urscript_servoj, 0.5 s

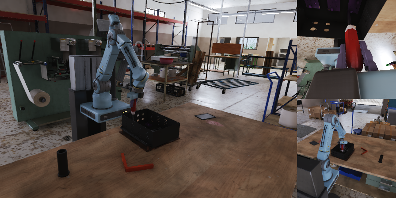R joints 0 23 0 115 -21 63 -29, 460 -9 186, -20 -5 -98, 25 -97 0, 27. Torso joints 481. Base. Camera 1338 -778 559, -67 69 -28, 70 71 4
servoj([-0.0007, 0.4074, 0.0036, 2.0088, -0.3617, 1.0913, -0.5003])
rq_move(160)
set_torso([0.481])
set_base([0.000, 0.000, 0.0000])

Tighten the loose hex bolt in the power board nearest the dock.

servoj([0.0037, 0.4011, 0.0041, 2.0110, -0.3593, 1.0927, -0.5062])
rq_move(254)
